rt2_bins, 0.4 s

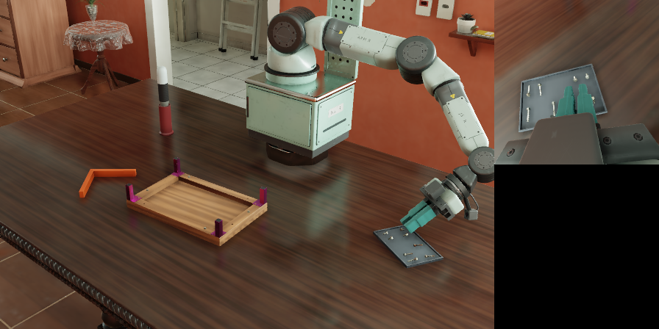R 204 484 37, 66 -45 -60, -56 -83 0, 9. Camera 1365 983 815, -67 -58 -46, -65 76 0

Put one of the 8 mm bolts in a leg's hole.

0 127 128 119 128 128 128 229
